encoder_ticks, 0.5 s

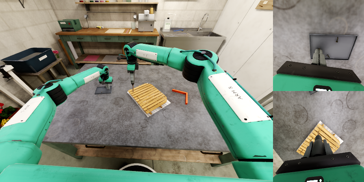R joints 100 -2 -103 52 -75 86 -33, 711 64 193, 1 -1 -100, 100 -7 1, 34. L joints 76 30 -84 52 -100 79 -157, 777 309 15, 5 0 -100, 0 100 0, 2. Torso joints 564. Base. Camera 138 6 599, 72 4 -69, 5 -100 0
3182,2026,879,2644,1193,3024,1672,34,2916,2386,1091,2644,909,2950,260,2,564,0,0,2048

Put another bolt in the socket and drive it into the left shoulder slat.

3175,2027,879,2642,1191,3018,1670,25,2892,2449,1157,2750,989,2941,426,0,564,0,0,2048
